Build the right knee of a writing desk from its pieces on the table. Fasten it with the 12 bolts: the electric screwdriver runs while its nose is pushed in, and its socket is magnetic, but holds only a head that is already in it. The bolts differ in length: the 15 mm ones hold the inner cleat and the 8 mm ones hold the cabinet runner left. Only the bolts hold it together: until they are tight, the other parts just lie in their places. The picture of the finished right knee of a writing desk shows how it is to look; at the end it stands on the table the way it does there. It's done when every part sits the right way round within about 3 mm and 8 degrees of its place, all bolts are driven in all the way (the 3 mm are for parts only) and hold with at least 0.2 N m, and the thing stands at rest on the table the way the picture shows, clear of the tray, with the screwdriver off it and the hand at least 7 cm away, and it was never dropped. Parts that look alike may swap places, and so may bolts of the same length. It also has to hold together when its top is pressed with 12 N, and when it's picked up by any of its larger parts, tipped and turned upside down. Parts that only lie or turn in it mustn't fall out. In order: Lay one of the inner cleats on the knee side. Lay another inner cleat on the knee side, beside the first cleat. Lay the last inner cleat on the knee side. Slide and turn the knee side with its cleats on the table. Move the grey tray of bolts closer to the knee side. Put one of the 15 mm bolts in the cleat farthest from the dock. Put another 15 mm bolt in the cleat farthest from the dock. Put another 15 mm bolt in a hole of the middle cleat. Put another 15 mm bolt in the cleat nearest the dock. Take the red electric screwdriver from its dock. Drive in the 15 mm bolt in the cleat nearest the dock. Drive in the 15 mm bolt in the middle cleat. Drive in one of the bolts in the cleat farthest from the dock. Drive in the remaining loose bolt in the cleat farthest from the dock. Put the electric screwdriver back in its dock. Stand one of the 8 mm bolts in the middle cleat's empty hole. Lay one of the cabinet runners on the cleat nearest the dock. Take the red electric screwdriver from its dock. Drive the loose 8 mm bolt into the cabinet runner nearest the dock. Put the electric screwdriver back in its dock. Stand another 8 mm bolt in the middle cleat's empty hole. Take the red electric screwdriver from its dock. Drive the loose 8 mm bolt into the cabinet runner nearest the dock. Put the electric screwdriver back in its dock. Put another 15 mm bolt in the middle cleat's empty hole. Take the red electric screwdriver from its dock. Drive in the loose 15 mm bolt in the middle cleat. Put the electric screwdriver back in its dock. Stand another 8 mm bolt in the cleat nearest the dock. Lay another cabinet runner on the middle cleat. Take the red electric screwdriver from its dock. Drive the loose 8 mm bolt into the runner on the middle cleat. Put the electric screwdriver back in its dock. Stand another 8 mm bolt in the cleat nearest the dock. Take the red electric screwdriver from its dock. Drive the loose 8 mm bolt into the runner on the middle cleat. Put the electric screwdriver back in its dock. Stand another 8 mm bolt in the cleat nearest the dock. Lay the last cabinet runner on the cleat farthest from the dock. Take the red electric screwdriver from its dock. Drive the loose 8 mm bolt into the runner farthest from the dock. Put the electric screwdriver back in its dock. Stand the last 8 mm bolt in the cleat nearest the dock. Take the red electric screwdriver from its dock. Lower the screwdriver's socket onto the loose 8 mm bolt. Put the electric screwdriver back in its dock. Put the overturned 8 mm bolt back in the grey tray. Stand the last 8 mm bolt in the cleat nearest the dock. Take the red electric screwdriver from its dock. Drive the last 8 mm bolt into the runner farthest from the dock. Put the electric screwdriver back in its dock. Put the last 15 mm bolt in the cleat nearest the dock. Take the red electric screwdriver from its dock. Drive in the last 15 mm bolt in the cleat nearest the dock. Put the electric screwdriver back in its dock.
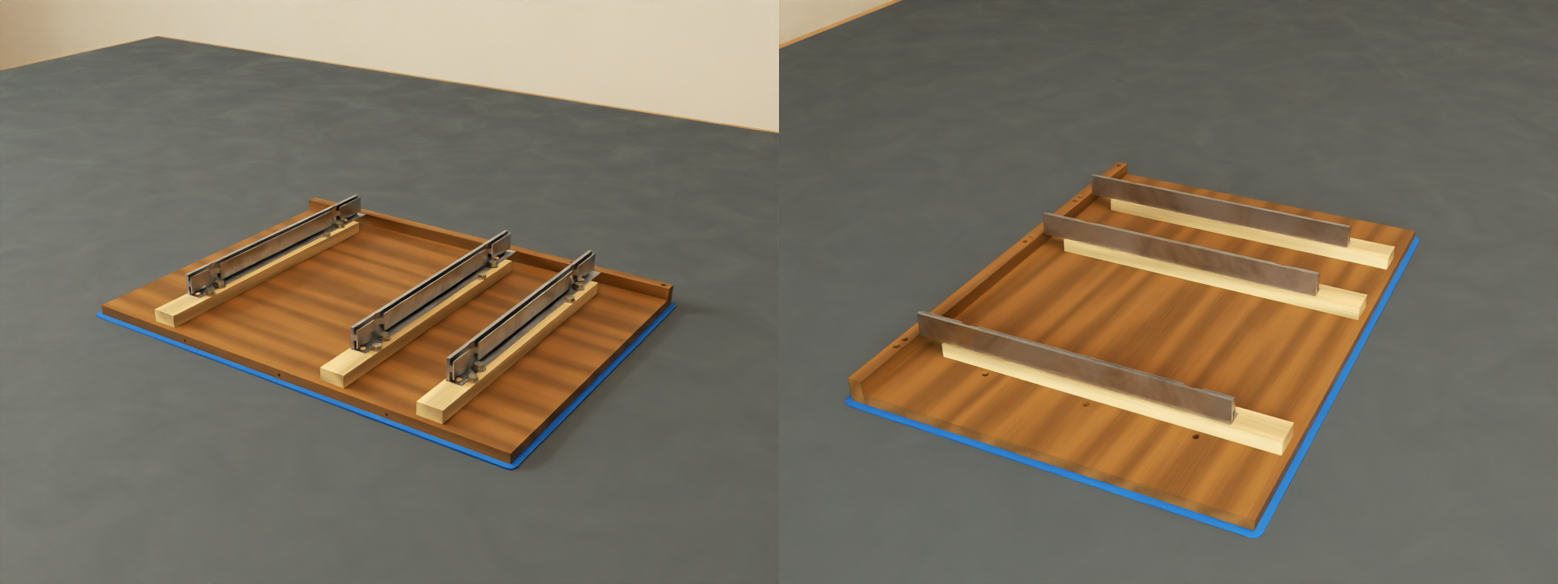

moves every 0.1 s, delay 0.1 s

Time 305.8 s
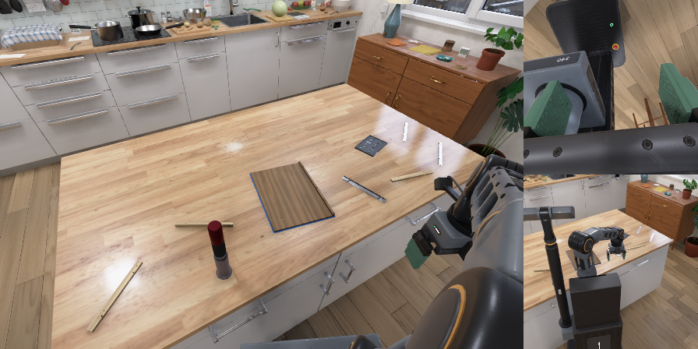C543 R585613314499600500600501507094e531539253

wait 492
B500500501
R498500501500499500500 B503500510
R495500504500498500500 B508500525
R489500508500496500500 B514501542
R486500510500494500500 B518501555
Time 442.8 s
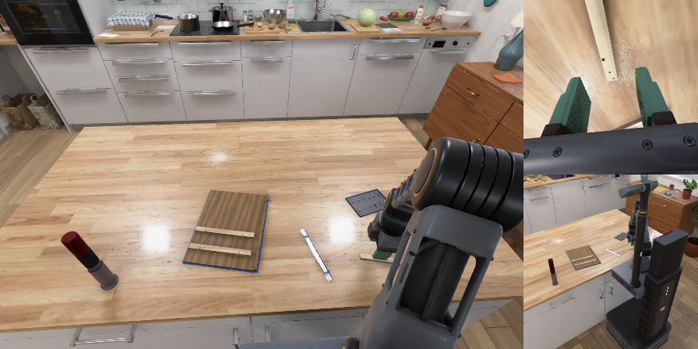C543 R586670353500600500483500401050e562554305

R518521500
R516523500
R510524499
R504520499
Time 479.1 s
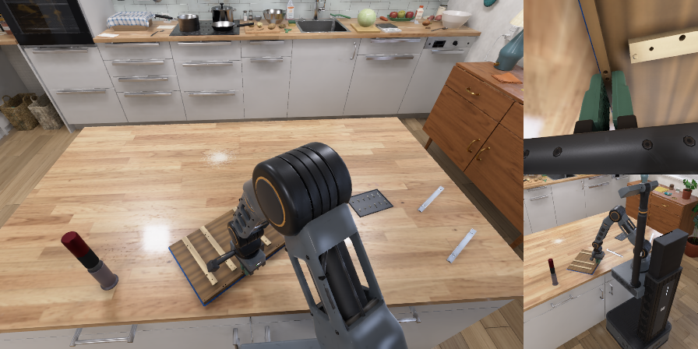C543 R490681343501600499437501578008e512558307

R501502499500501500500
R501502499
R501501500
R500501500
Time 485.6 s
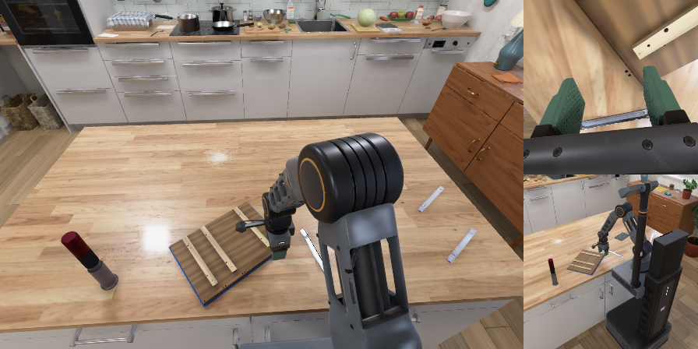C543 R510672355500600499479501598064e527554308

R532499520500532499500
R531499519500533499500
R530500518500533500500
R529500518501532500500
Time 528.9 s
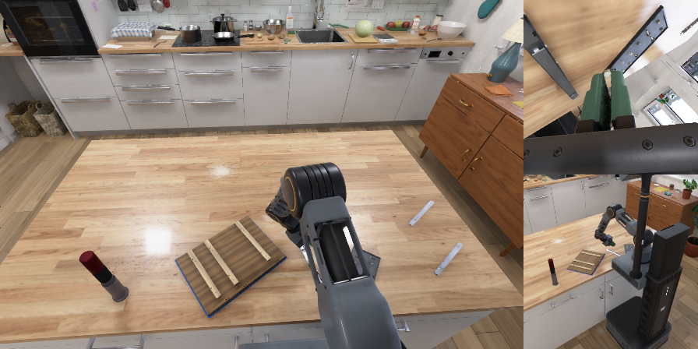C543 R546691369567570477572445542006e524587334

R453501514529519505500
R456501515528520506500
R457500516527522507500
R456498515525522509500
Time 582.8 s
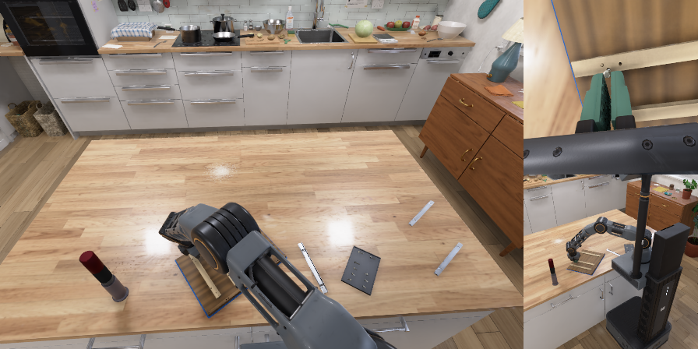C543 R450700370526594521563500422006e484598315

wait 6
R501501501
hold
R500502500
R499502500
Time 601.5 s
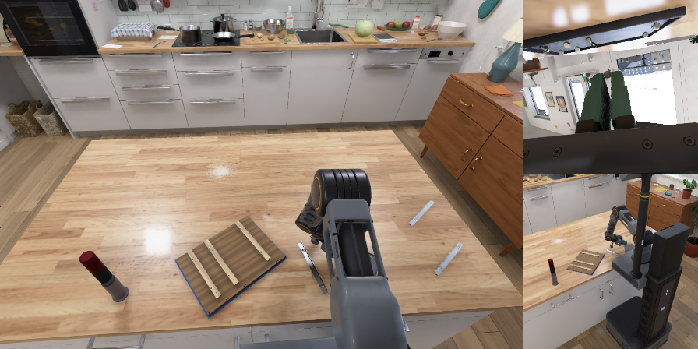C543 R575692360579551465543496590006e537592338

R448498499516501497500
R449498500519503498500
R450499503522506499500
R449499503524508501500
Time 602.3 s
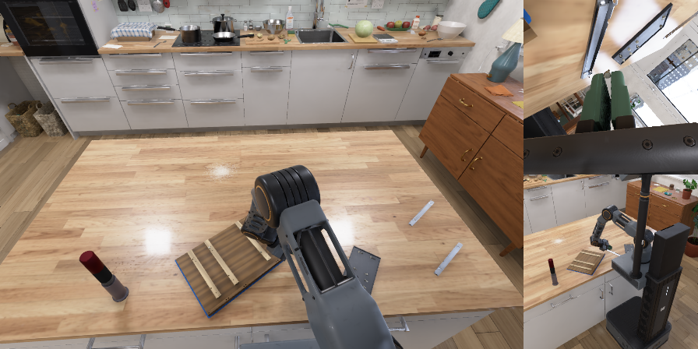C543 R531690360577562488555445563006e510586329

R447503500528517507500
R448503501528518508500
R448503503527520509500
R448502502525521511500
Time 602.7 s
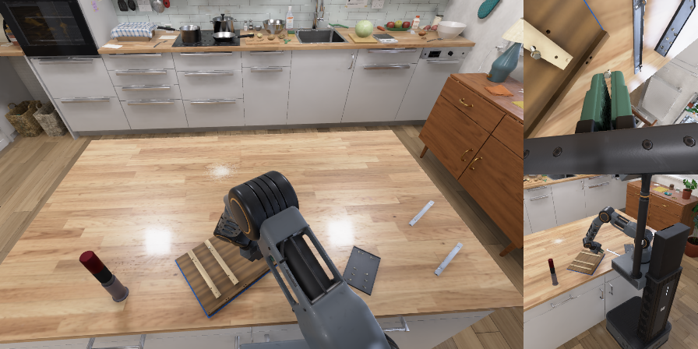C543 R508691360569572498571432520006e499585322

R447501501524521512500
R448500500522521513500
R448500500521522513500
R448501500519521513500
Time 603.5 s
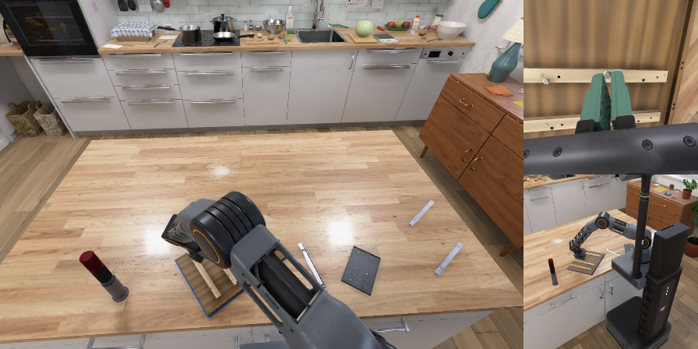C543 R462692360542590514574475437006e485588312

R449500502510512513500
R458500502507508510500
R471500501504504507500
R485501501
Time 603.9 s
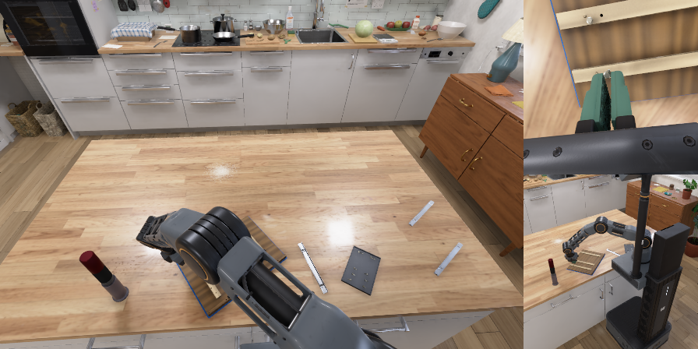C543 R441692360529594520563497422006e480594309

R495500501
hold
hold
R501500500
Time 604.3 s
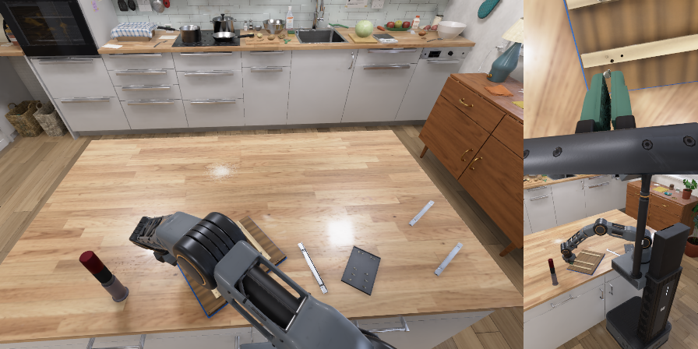C543 R437692360526594521562500422006e479596308

hold
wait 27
R501505501
R502511501
R502515501501500500500
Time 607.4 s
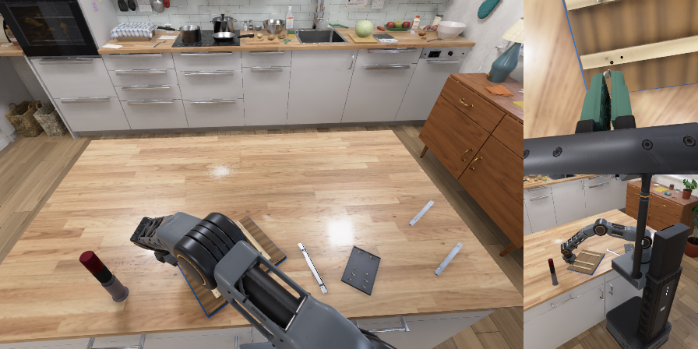C543 R437694360526594521562500422006e479597309

R502514501
R501511501
R501507501
R500504500
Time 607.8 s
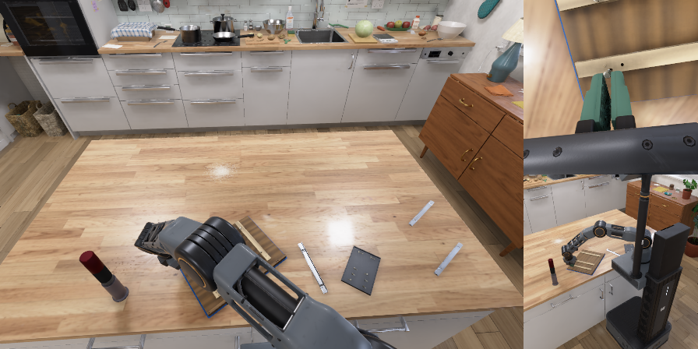C543 R438699360526594522562501422006e478601309

hold
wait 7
R500501499
R500502499
R501502499
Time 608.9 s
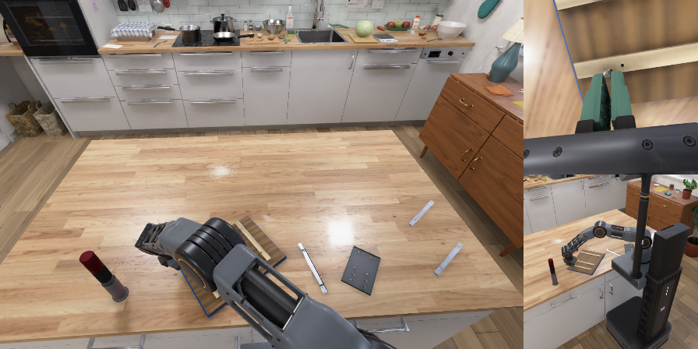C543 R438700360526594522562501422006e478602309

R501502499
hold
R500502500
hold
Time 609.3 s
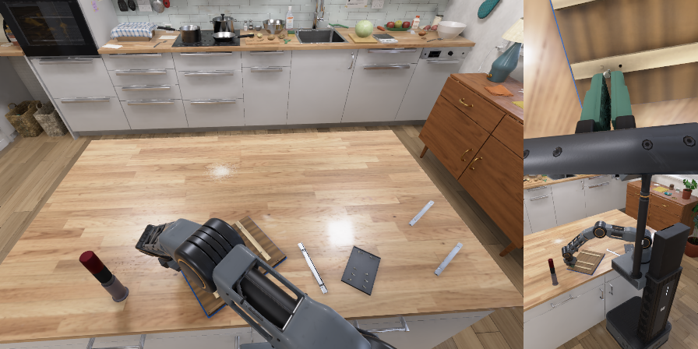C543 R438701360526594522562501422006e478602309

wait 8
R500501500
hold
hold
R500500501
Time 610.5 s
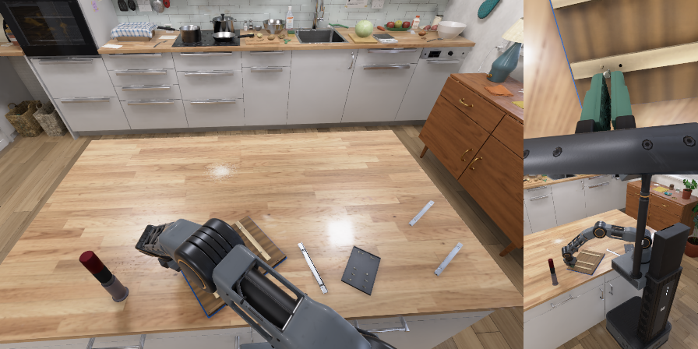C543 R438701360526594522562501422006e478602309

R499500501
R499500500
R499500499
R500499498
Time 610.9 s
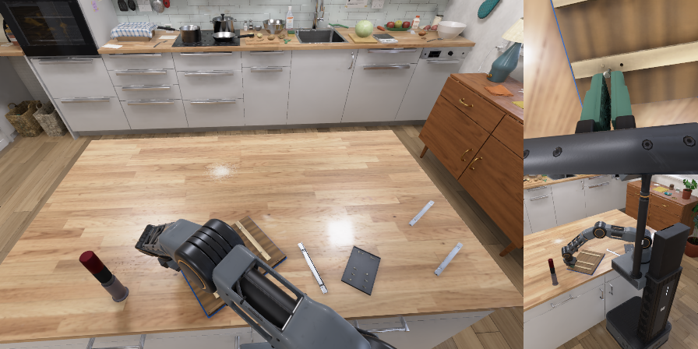C543 R437701360526594522562501422006e478602309

R501499499
R502499500
hold
R501500500
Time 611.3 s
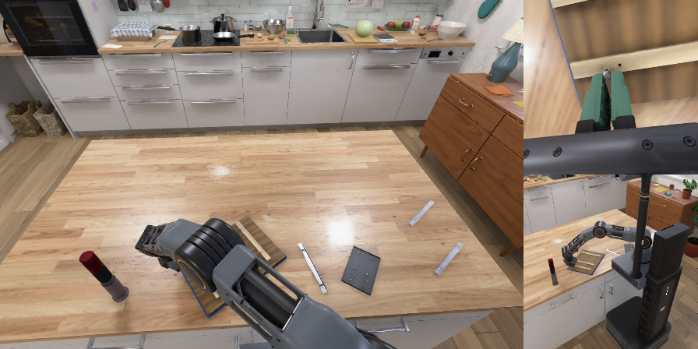C543 R438701360526594522562501422006e478602309

R501500501
R500500501
R499501501
hold
hold
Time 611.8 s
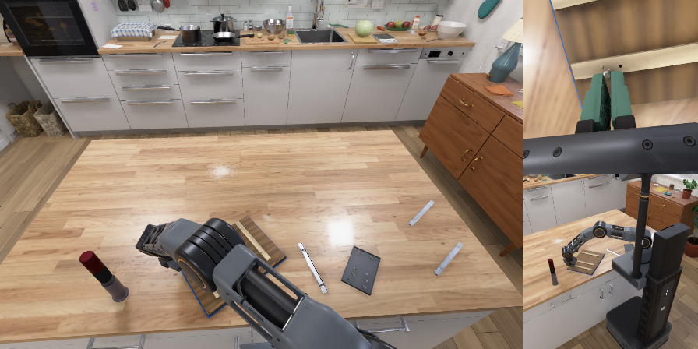C543 R438701360526594522562501422006e478602309

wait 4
R500500500
hold
hold
hold
R500501500
R500503500
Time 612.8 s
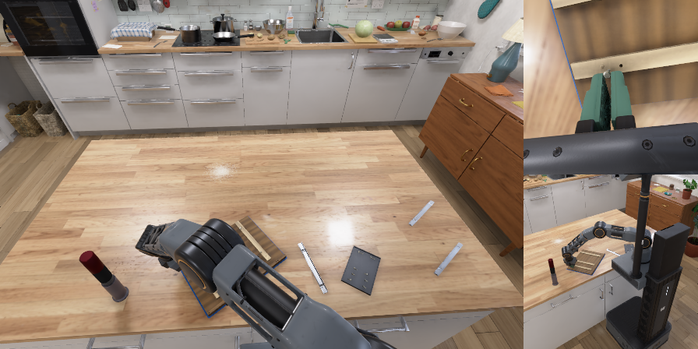C543 R438701360526594522562501422006e478602309

R500504500
R500503499
R500502499
R500502499
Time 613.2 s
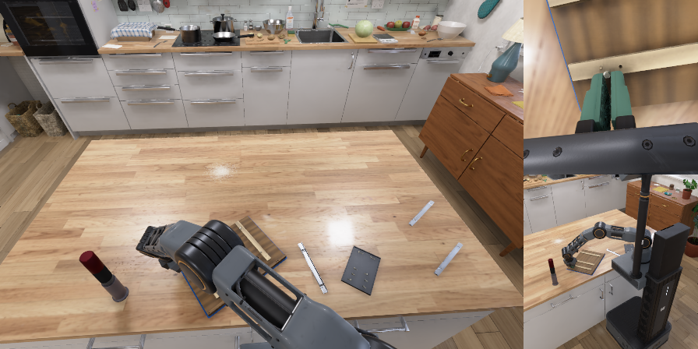C543 R438703360526594522562501422006e478603309

R500502500
hold
R500502500
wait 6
R500502500499500500514
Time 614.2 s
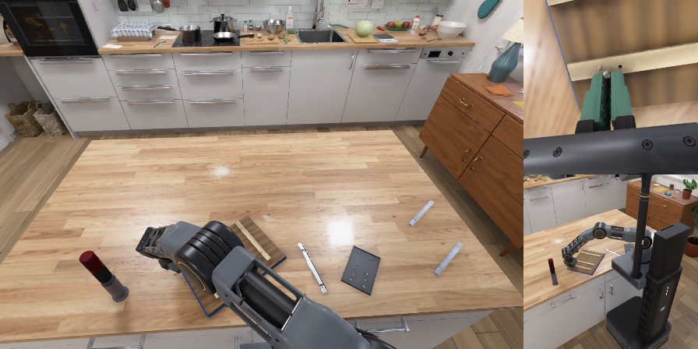C543 R437703360527594522562501422006e477604309

R500502500499500500510
hold
hold
hold
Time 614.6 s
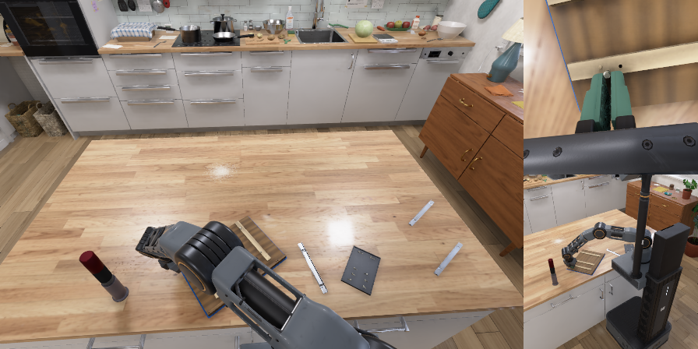C543 R437703360527594521562500422010e477604309

R500500500
hold
hold
hold
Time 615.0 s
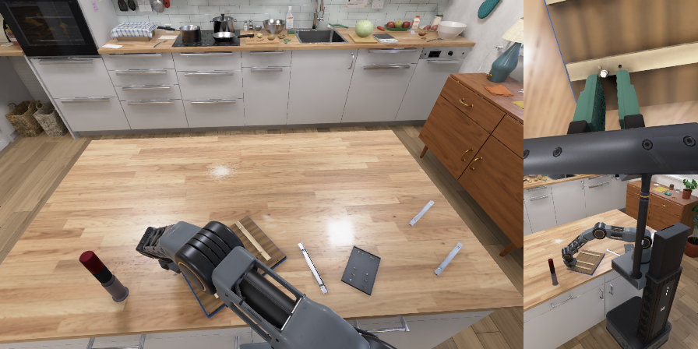C543 R437703360527594521562500422016e477604309

hold
hold
hold
hold
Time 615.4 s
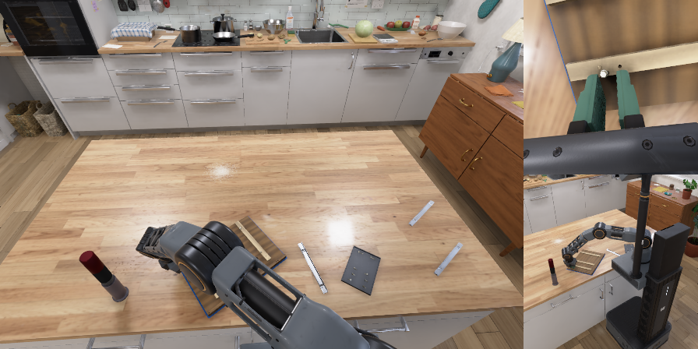C543 R437703360527594521562500422016e477604309

hold
hold
hold
hold
hold
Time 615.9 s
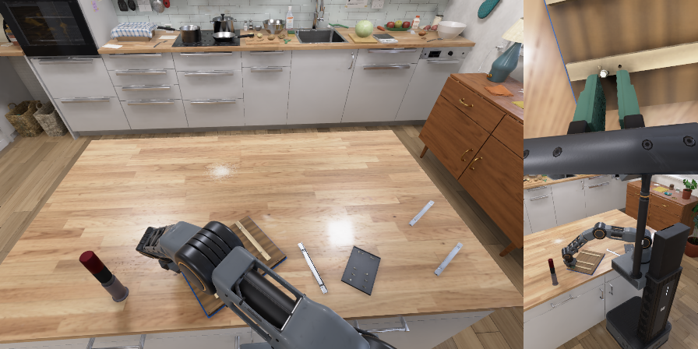C543 R437703360527594521562500422016e477604309

hold
hold
hold
hold
hold
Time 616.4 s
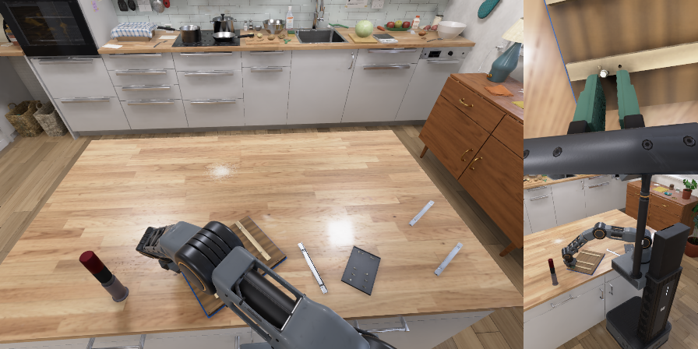C543 R437703360527594521562500422016e477604309

hold
hold
hold
hold
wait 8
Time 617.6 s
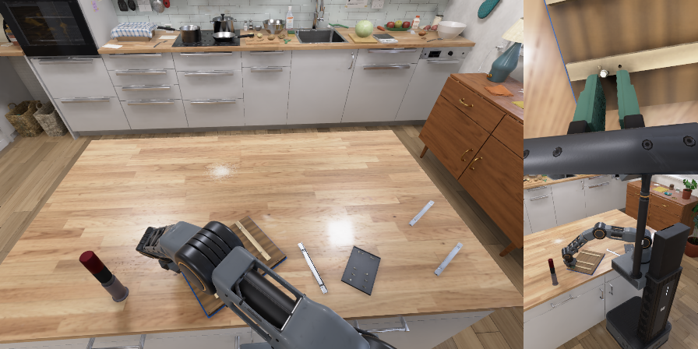C543 R437703360527594521562500422016e477604309

hold
hold
hold
hold
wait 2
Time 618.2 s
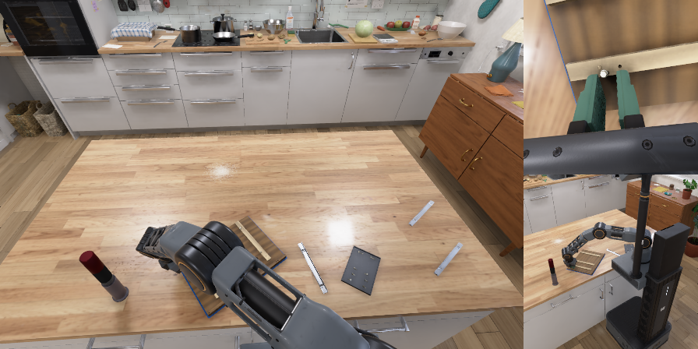C543 R437703360527594521562500422016e477604309

hold
hold
hold
hold
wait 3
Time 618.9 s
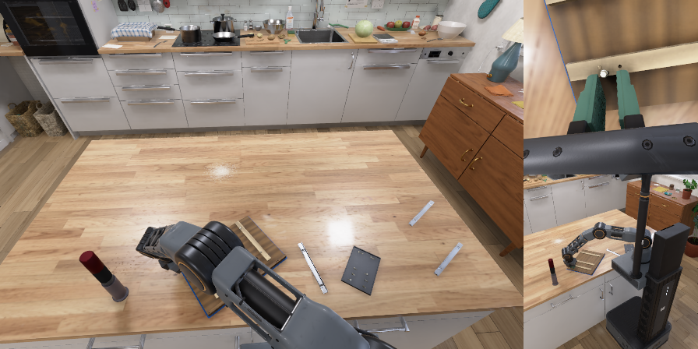C543 R437703360527594521562500422016e477604309

hold
hold
R499494499
R497487497500500500540
R495478495500501501540
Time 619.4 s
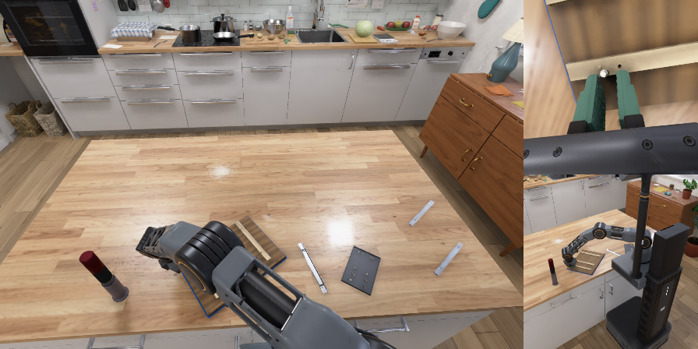C543 R437703359527594521562500422016e478603309

R494471493499502501540
R489462491498504503540
R483457489496507506540
R480453490495509508534
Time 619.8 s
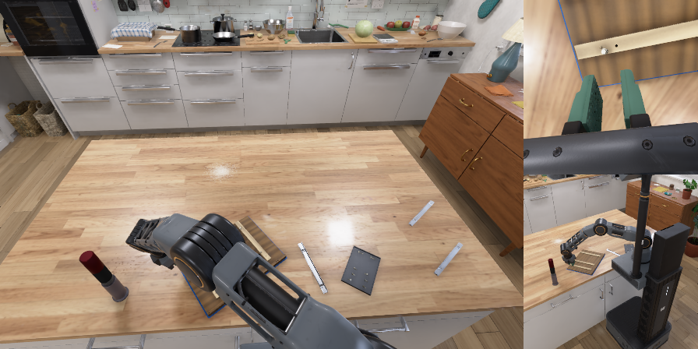C543 R434690357525595519560501420027e478594307

R480451492494510509500
R481451490493512510500
R481452488494513511500
R481452488494514512500
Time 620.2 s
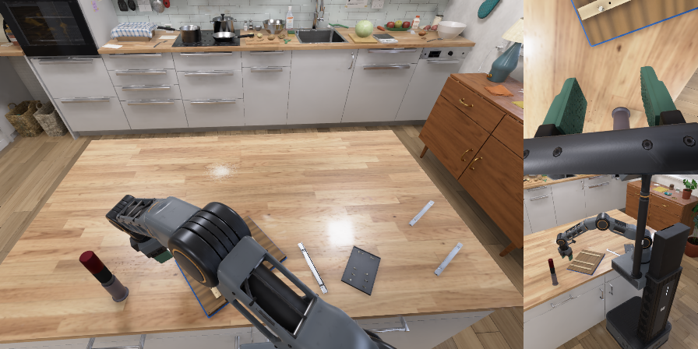C543 R425669352514599508547501412061e481584304

R481454487495514513500
R476458486496513513500
R468462484496513512500
R461472482496512511500
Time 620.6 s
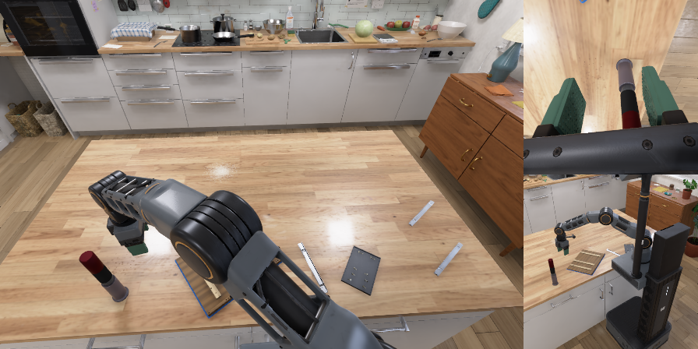C543 R416649346496600500527501404061e485575300

R456483481498511511500
R455494481499510510500
R456502483499508509500
R465505488499505506500
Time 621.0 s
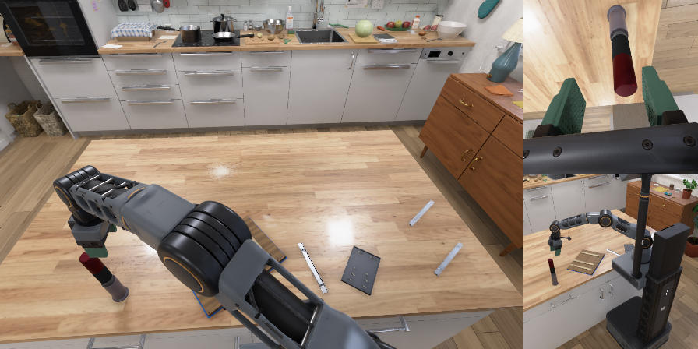C543 R398641338480598499510501401061e480578297

R478504493
R489503496
R496502499500500501500
R499500500
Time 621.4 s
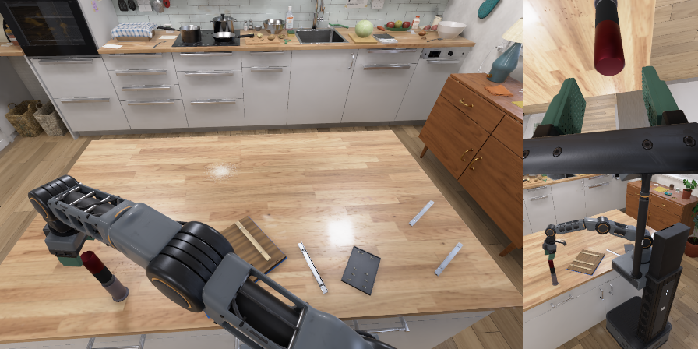C543 R387642334475597499506500400061e475587296

hold
hold
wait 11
R501500500500500500492
R500506500
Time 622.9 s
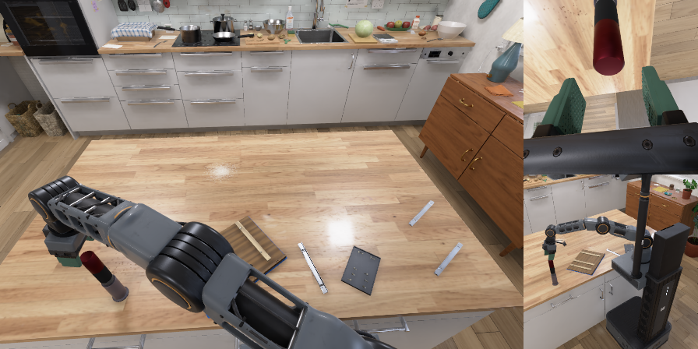C543 R387642334474597499506500400061e475587296

R500514500
R499525499
R498531498
R498530498
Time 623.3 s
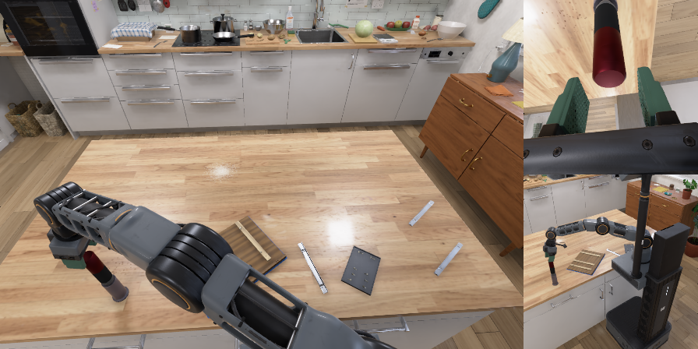C543 R387648334474597499506500400053e474589297

R499524500
R500517501
R500511501
R500506500
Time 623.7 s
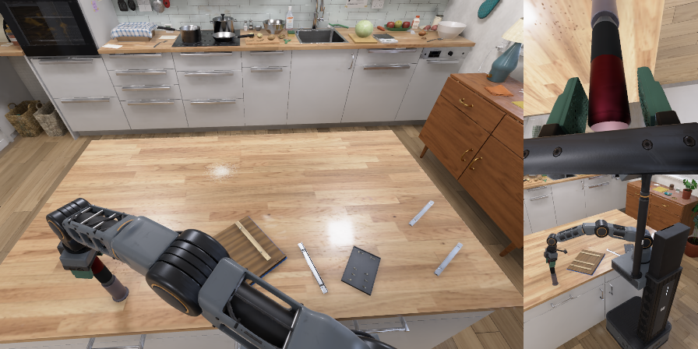C543 R386659334474597499506500400053e473593297

hold
hold
R500499500501500500460
R500499500500500500460
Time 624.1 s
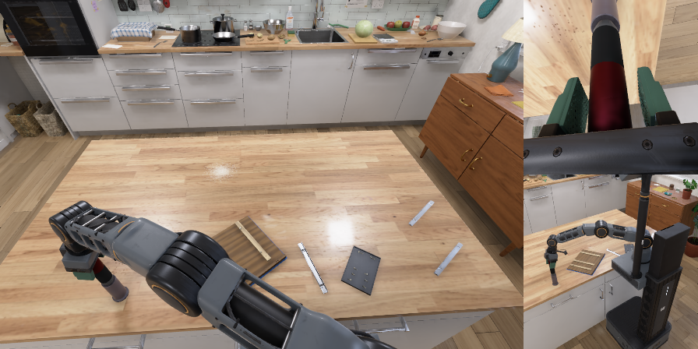C543 R386661334474597499506500400053e473594297

R501500500500500500460
R501500500
R500499500500500500460
R500500500500500500460
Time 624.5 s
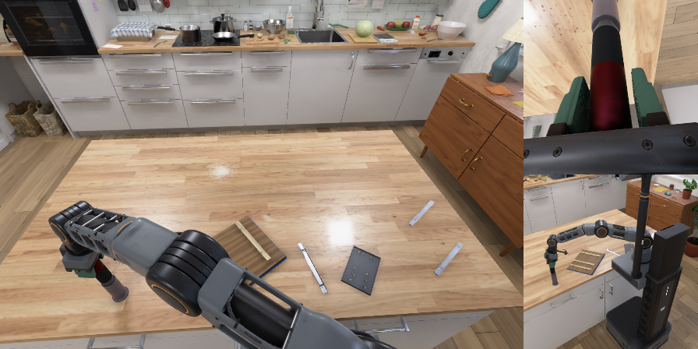C543 R386661334474597499506501400043e473593297

R500501500500500500490
R500501499500500500490
R500501499500500500490
hold
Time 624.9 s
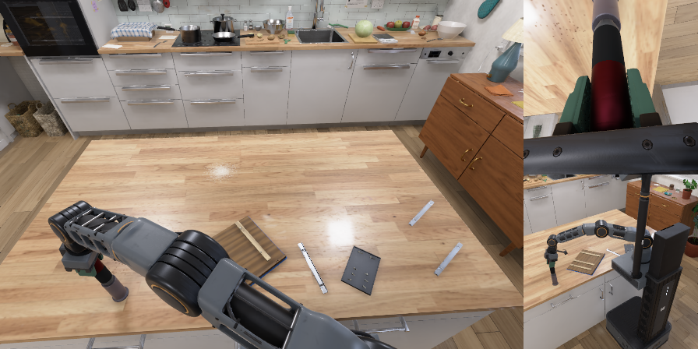C543 R386661334474597500506501400035e473593297

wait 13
R500496500
R501487500
R501474500
R500463501
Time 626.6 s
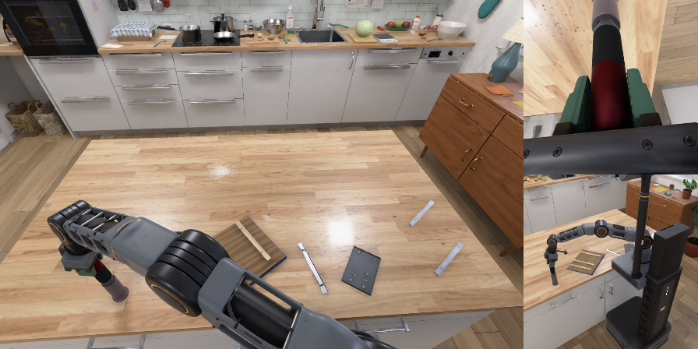C543 R387659334475597499506501400035e473592297

R500461502
R501463502
R501463501
R501463500500499500500
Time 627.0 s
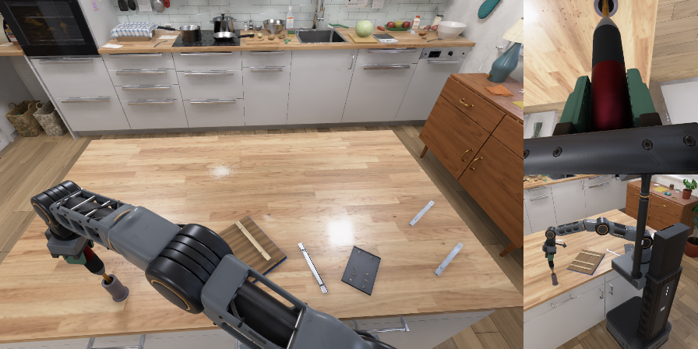C543 R387645334474597499506501400035e475588296

R503464501500497500500
R508467504500494500500
R518478509500492500500
R531495516500490500500
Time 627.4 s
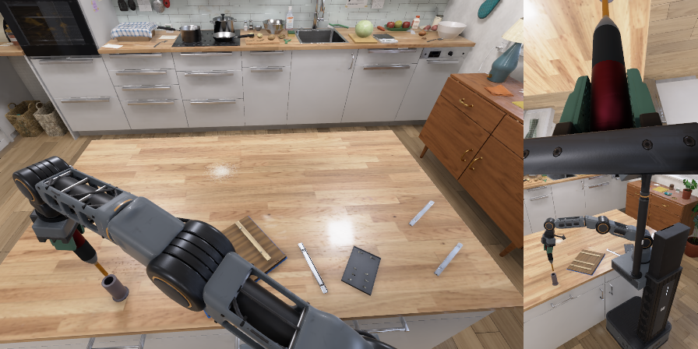C543 R388630335475597498509501400035e476586297

R541507520500487500500
R545511522500486500500
R544512522499486500500
R544514524500485499500
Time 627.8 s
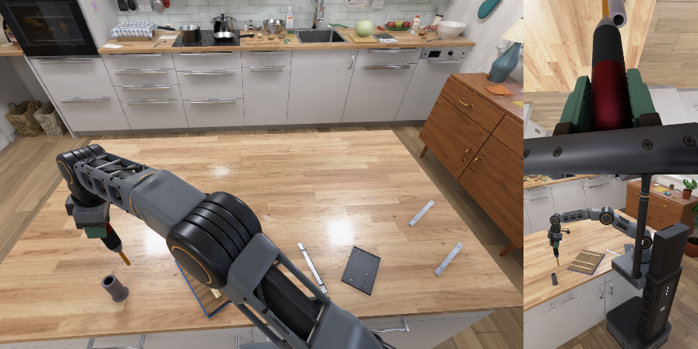C543 R404630343475597493528501404035e486572299

R543515524500485499500
R541517521500486499500
R539517521500487500500
R540516522500488500500
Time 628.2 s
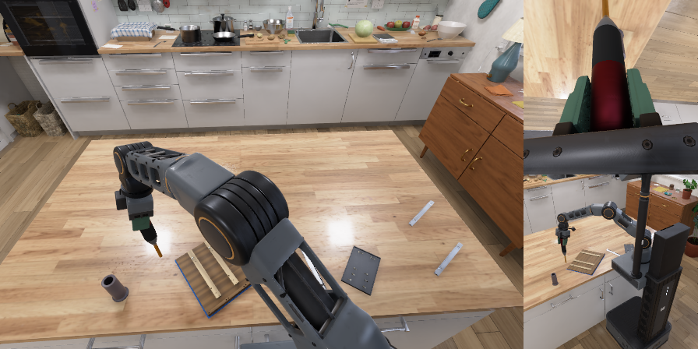C543 R422637353477597488549500413035e494568304

R539519521500490500500
R534525516500493499500
R523525510500496499500
R510520505
